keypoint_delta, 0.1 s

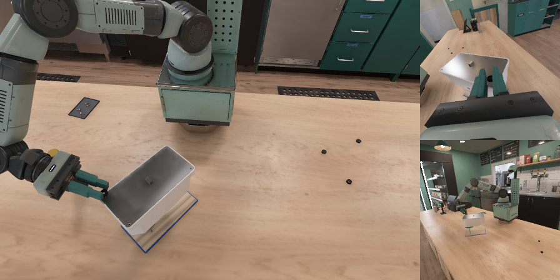R -251 526 273, 93 30 -23, -24 0 -97, 17. Camera 756, 1 78 63, 100 -1 0

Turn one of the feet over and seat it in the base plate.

R491520504506466486507465498
